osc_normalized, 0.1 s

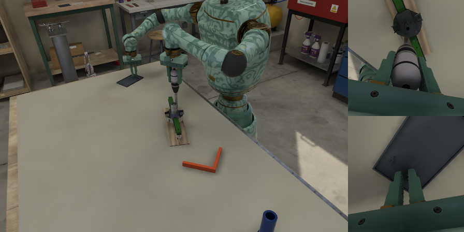R 477 -406 26, 2 8 -100, 97 -25 0, 10. L 455 157 226, -1 -1 -100, 57 -82 0, 36. Base. Camera 908 1126 779, -34 -75 -57, -90 44 -5

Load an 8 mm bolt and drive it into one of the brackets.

[0.000, 0.000, 0.000, 0.000, 0.000, 0.000, 0.82, 0.000, 0.000, 0.000, 0.000, 0.000, 0.000, 0.98, 0.000, 0.000, 0.000]
